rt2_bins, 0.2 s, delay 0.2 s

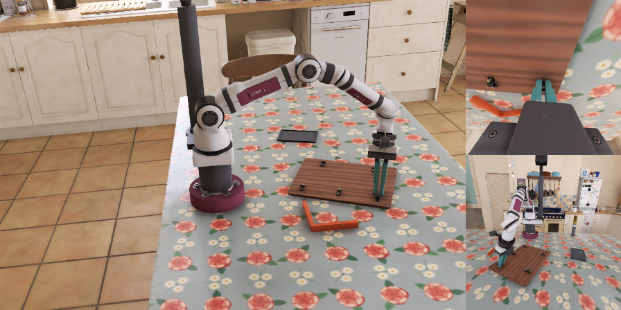R 484 -69 25, -15 -35 -92, 92 -39 0, 6. Camera 45 -1306 819, 1 89 -46, 100 -4 -7

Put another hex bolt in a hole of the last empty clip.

0 128 128 127 128 128 128 255
